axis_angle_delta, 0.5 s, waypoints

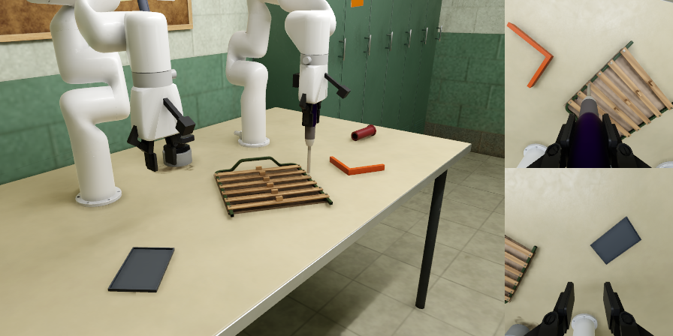R 429 -351 220, 0 0 -100, 0 -100 0, 40. L 455 152 208, -2 0 -100, 18 -98 -1, 36. Camera 1127 -812 512, -64 68 -37, 73 68 -2

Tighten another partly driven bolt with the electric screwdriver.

right position: -0.1 0.1 -0.1; rotation: 0.82 0.11 0.56 0.5
left position: 0.2 0.0 -0.6; rotation: -0.48 -0.86 -0.16 0.1; gripper: 0.0
